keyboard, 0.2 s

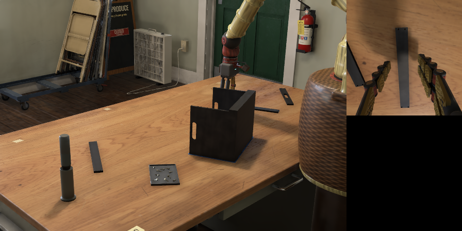R 257 701 2134, 0 100 0, -55 0 -83, 60. Base. Camera 778, 0 34 94, 100 -1 0

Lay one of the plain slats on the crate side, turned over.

> d4 f25 e1 x17
